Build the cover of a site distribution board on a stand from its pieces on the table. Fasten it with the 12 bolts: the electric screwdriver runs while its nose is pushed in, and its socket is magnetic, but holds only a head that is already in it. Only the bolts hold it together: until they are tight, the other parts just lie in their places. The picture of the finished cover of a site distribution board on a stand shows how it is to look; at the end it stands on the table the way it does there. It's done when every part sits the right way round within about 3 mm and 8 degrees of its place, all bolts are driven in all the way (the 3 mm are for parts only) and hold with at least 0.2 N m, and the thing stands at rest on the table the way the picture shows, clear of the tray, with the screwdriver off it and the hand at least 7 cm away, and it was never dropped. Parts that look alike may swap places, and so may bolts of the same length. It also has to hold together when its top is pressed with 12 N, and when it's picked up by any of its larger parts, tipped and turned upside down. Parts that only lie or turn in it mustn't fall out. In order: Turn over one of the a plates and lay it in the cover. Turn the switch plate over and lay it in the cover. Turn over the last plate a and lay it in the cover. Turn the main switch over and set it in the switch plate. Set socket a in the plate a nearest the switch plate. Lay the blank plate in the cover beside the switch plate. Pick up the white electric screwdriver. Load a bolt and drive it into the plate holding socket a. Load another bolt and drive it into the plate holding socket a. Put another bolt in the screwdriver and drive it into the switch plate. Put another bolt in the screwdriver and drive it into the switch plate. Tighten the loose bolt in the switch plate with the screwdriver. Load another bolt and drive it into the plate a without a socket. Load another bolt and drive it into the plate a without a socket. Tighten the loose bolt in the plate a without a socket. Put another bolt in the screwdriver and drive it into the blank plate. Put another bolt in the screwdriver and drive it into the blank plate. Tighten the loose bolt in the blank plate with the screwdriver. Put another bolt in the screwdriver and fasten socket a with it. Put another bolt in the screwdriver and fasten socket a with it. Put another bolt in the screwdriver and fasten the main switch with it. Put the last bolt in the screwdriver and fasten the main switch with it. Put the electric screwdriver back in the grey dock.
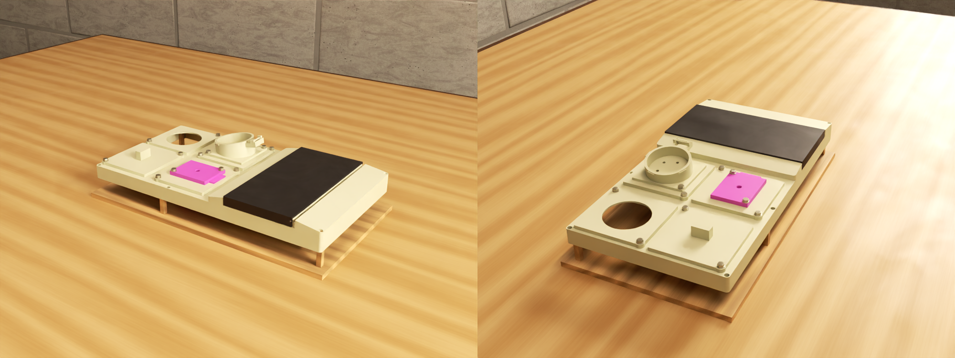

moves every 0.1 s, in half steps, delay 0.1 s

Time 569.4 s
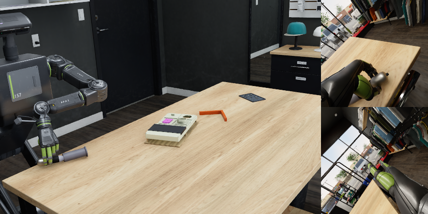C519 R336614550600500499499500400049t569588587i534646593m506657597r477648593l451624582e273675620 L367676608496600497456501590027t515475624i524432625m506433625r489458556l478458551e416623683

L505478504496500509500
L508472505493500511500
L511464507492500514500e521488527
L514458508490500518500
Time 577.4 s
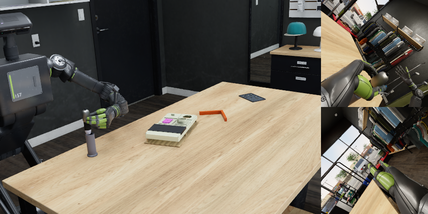C519 R336614550600500499499500400049t569588587i534646593m506657597r477648593l451624582e273675620 L411640630411499455455500589027t516475624i524432625m507433625r489458556l478458551e418645744

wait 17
Lm498515494
hold
hold
hold
hold
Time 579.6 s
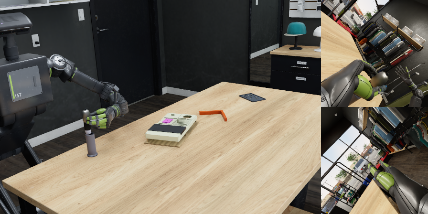C519 R336614550600500499499500400049t569588587i534646593m506657597r477648593l451624582e273675620 L411640630411499455455500589027t516475624i523432625m505433625r489458556l478458551e418645744

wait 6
Lt504467487
hold
hold
hold
hold
Lt504467487
hold
hold
Li498518495
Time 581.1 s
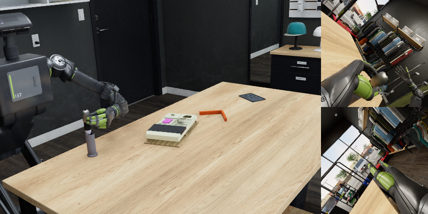C519 R336614550600500499499500400049t569588587i534646593m506657597r477648593l451624582e273675620 L411640630411499455455500589027t516475624i523432625m505433625r489458556l478458551e418645744

Lt504467487
hold
Lt503467487i498518494
hold
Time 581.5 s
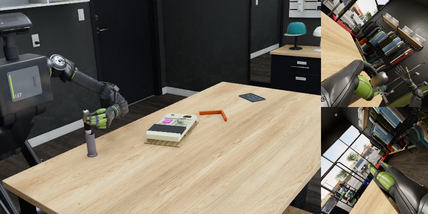C519 R336614550600500499499500400049t569588587i534646593m506657597r477648593l451624582e273675620 L411640630411499455455500589027t515475624i523432626m505433625r489458556l478458551e418645744

hold
hold
Lt505467487
hold
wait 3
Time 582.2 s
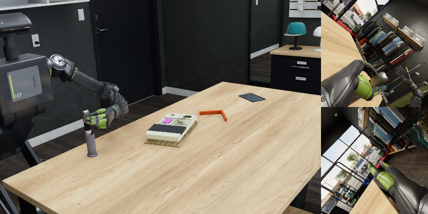C519 R336614550600500499499500400049t569588587i534646593m506657597r477648593l451624582e273675620 L411640630411499455455500589027t515475624i523432625m505433625r489458556l478458551e418645744

hold
hold
hold
Lm501515494
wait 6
Lm499515494
Lt505467487
hold
hold
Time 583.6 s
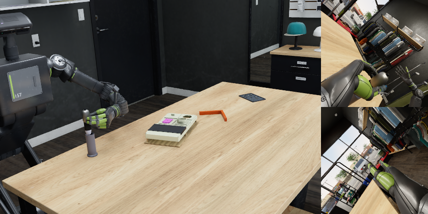C519 R336614550600500499499500400049t569588587i534646593m506657597r477648593l451624582e273675620 L411640630411499455455500589027t515475624i524432625m506433625r489458556l478458551e418645744

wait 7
L501496502
Lt505467487
L502498503
L502500503
L504500502
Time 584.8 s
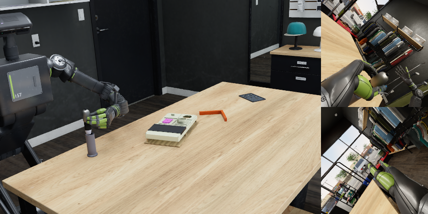C519 R336614550600500499499500400049t569588587i534646593m506657597r477648593l451624582e273675620 L412640630411499455455500589027t515475624i524432625m506433625r489458556l478458551e418645744

L501500502
L499502503
L499504503
L499504503
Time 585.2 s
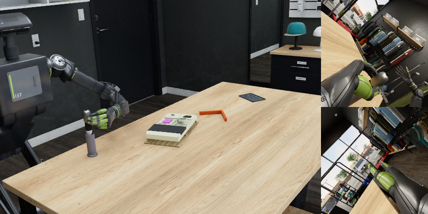C519 R336614550600500499499500400049t569588587i534646593m506657597r477648593l451624582e273675620 L412641630411499455455500589027t515475624i524432625m506433625r489458556l478458551e418645744

L497504502
L497504502
L498504501
L498502501
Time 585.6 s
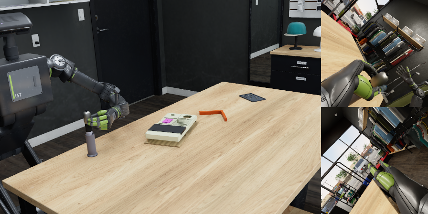C519 R336614550600500499499500400049t569588587i534646593m506657597r477648593l451624582e273675620 L412642630411499455455500589027t515475624i524432625m506433625r489458556l478458551e417646744

L498502501
hold
hold
L498498501
hold
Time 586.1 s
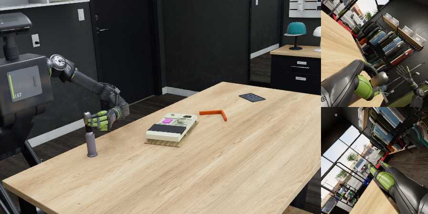C519 R336614550600500499499500400049t569588587i534646593m506657597r477648593l451624582e273675620 L412643630411499455455500589027t516475624i524432625m506433625r489458556l478458551e417646744

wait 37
Lt503478493i498512496m499510496
Lt501495499i500503499m500502499
Lt500502500i500499500m500499500
Lt500503500i500497500m500497500
Lt500502500
Lm500498500
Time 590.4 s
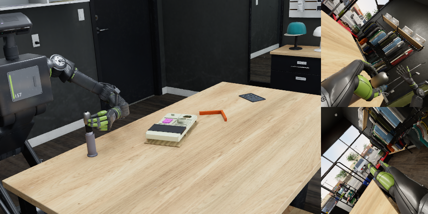C519 R336614550600500499499500400049t569588587i534646593m506657597r477648593l451624582e273675620 L412643630411499455455500589033t516478624i524429625m506430625r489458556l478458551e417646744

Lt500507500i500494500m500494500r500501502l500501502
Lt500506500i500495500r500501504l500501503
Lt500504500r501503505l501503504
Lr500501506l501501505
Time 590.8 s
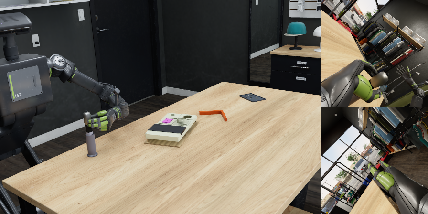C519 R336614550600500499499500400049t569588587i534646593m506657597r477648593l451624582e273675620 L412643630411499455455500589044t515483624i524424625m506424625r490459560l478460554e417646744

Lt500507500i500492500m500492500l500500503
Lt500508500i500491500m500491500r500499503l500500503
Lr500500502
Lr500500502l500500502
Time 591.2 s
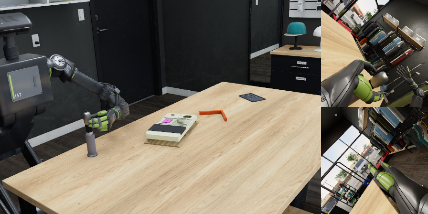C519 R336614550600500499499500400049t569588587i534646593m506657597r477648593l451624582e273675620 L412643630411499455455500589060t515490624i524415625m506416625r490459564l479461558e417646744

Ll500500502
Lm500499500l500500501
Lt500508500i500493500m500492500
Lt500508500i500492500m500492500
hold
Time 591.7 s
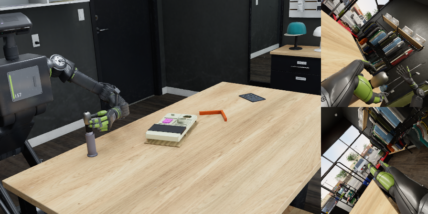C519 R336614550600500499499500400049t569588587i534646593m506657597r477648593l451624582e273675620 L412643630411499455455500589069t515495624i524411625m506411625r490460566l478461560e417646744

hold
Lm500499500
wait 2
L501498502
L507496503
L510496505
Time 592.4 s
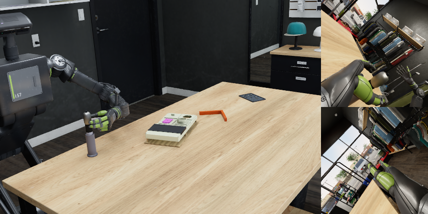C519 R336614550600500499499500400049t569588587i534646593m506657597r477648593l451624582e273675620 L413642631411499455455500589077t515499624i524407625m506407625r490460566l478461560e417646744

L515498509
L521498511
L524496513
L528494515
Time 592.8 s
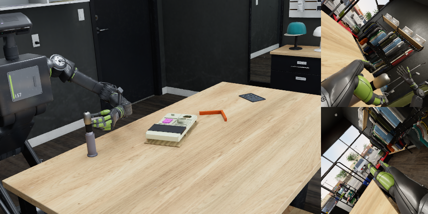C519 R336614550600500499499500400049t569588587i534646593m506657597r477648593l451624582e273675620 L417642633411499455455500589077t515499624i524407625m506407625r490460566l478461560e418646744

L532492518
L539492521e499502498
L542492523
L539492521
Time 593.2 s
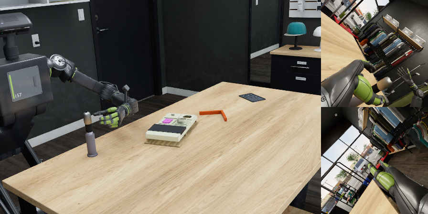C519 R336614550600500499499500400049t569588587i534646593m506657597r477648593l451624582e273675620 L425641637411499455455500589077t515499624i524407625m506407625r490460566l479461560e418645744

L534490517
L523494511
L514494508
L505496504
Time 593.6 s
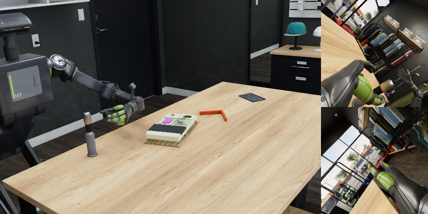C519 R336614550600500499499500400049t569588587i534646593m506657597r477648593l451624582e273675620 L431640640411499455455500589077t515499624i524407625m506407625r490460566l479461560e419644744

hold
hold
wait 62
R496498493500502500500 L505496504
R492498484500504500500 L511494507
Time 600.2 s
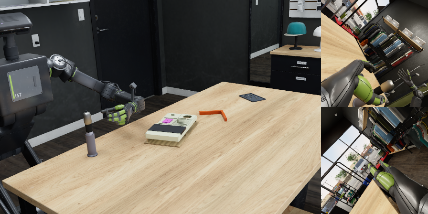C519 R335614550600500498498500400049t569588587i534646593m506657597r477648593l451624582e273675620 L432640640411499455455500589077t515499624i524407625m506407625r490460566l479461560e419644744

R489498467500506500500 L522488512502500499500
R486500450500510500500 L528484518502500496500
R481502434500512500500 L536482527507498489500
R478504429500514500500 L538482535514498480500
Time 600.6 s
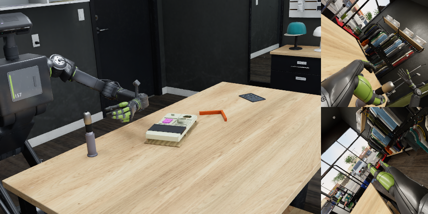C519 R333614539600500492492500400049t569588587i534646593m506657597r477648593l451624582e274673615 L438637644411504455455499589077t515499624i524407625m506407625r490460566l479461560e421640745

R476502435500514500500 L531486542521496469500
R478500445500512500500 L522492547528494457500
R483498461500510500500 L519494554534494449500
R491500477 L517494555535494446500
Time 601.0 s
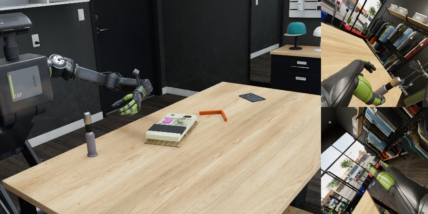C519 R329615526599500484484500401049t569588587i534646593m506657597r477648593l451624582e275671610 L444637654419539456450495587077t515499624i524407625m506407625r490460566l479461560e424628754

R496500490 L517492555535492443500e501430556
R499498498500502500500 L516492553535492443500
R498498501 L515494552536492445500
L514496550536492447500
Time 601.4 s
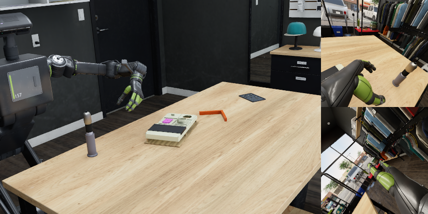C519 R328615525598500482482500402049t569588587i534646593m506657597r477648593l451624582e275671609 L449638666447579468443495582077t515499624i524407625m506407625r490460566l479461560e423615765

L516498549535492446500
L516500549536494445500
L512500542533494451500
L508500535529494459500
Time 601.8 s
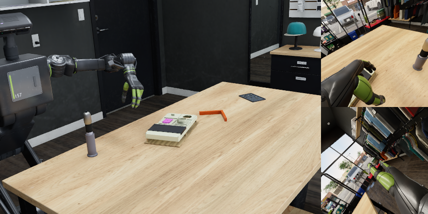C519 R328615525598500482482500402049t569588587i534646593m506657597r477648593l451624582e275671609 L454639677483598490437497577077t515499624i524407625m506407625r490460566l479461560e421609770

L506502525521496469500
L505502516512498481500
L502500508506500491500
hold
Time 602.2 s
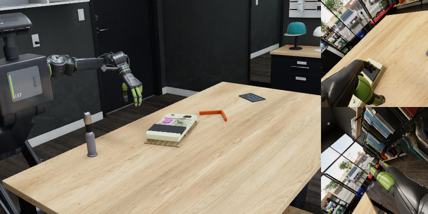C519 R328615525598500482482500402049t569588587i534646593m506657597r477648593l451624582e275671609 L456639681500600500435500576077t515499624i524407625m506407625r490460566l479461560e421608772

L498498501
hold
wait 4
B500503500
B499510500
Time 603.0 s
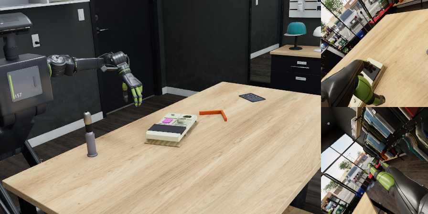C519 R328615525598500482482500402049t569588587i534646593m506657597r477648593l451624582e276671610 L456639682500600501435499576077t515499624i524407625m506407625r490460566l479461560e421608772

B498519500
B497528500
B497536500
B496543500
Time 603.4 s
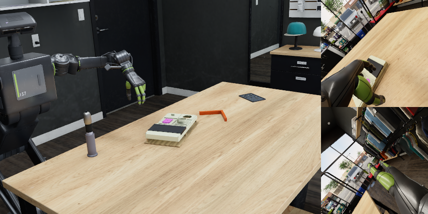C519 R335615534598500482482500402049t569588587i534646593m506657597r477648593l451624582e282671619 L462639691500600501435499576077t515499624i524407625m506407625r490460566l479461560e427608782

B496548499
B495554499
B495559500
B494562500
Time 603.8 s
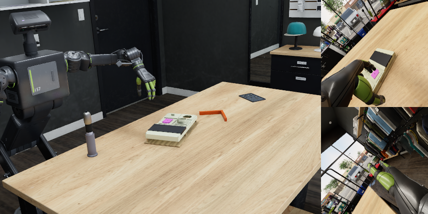C519 R347615553598500482482501402049t569588587i534646593m506657597r477648593l451624582e295671638 L475639710500600501435499576077t515499624i524407625m506407625r490460566l479461560e441608800

B494564500
B494566499
B494567499
B494565499
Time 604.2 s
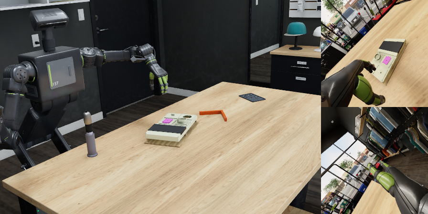C519 R364615578598500482482500402049t569588587i534646593m506657597r477648593l451624582e311671662 L492639734500600501435499576077t515499624i524407625m506407625r490460566l479461560e457608824

B494562500
B495559500
B495555500
B495550500
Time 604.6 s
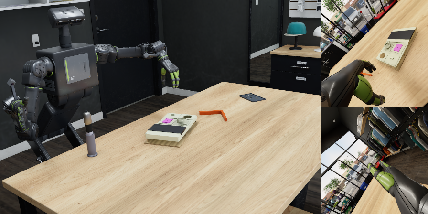C519 R379615600598500482482500402049t569588587i534646593m506657597r477648593l451624582e326671684 L507639756499600500435499576077t515499624i524407625m506407625r490460566l479461560e472608846

B496543500
B497536499
B497529499
B498521500
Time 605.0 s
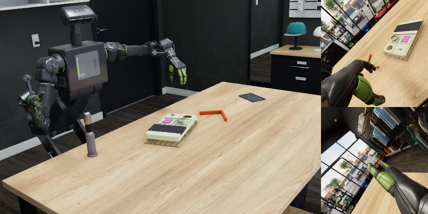C519 R387615612598500482482500402049t569588587i534646593m506657597r477648593l451624582e333671695 L515639768499600500436499576077t515499624i524407625m506407625r490460566l479461560e480608857

B499512500
hold
hold
hold
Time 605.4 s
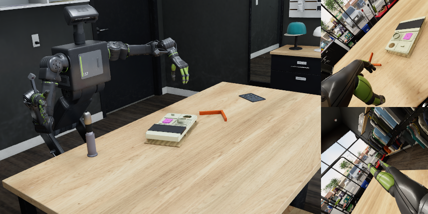C519 R389615615598500482482500402049t569588587i534646593m506657597r477648593l451624582e337671700 L517639771500600501436499576077t515499624i524407625m506407625r490460566l479461560e483608861

hold
hold
hold
hold
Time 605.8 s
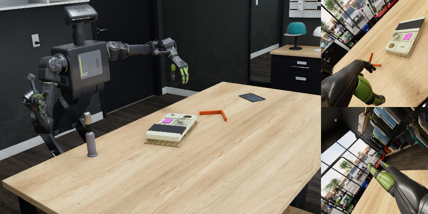C519 R389615616598500482482500402049t569588587i534646593m506657597r477648593l451624582e337671700 L517639771499600501436499576077t515499624i524407625m506407625r490460566l479461560e483608861

hold
hold
hold
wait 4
R501504502
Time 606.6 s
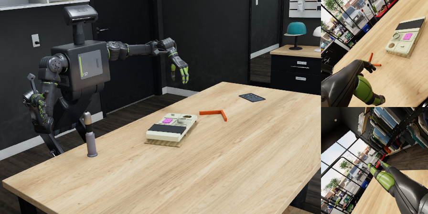C519 R389615615598500482482500402049t569588587i534646593m506657597r477648593l451624582e337671700 L517639771500600501436499576077t515499624i524407625m506407625r490460566l479461560e483608862

R502512503
R506526506
R510536508
R515548512
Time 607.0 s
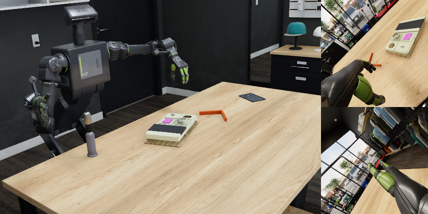C519 R391620617598500482482500402049t569588587i534646593m506657597r477648593l451624582e337673704 L517639771500600501436499576077t515499624i524407625m506407625r490460566l479461560e483608862

R520554514
R518556515
R514550515
R511538510
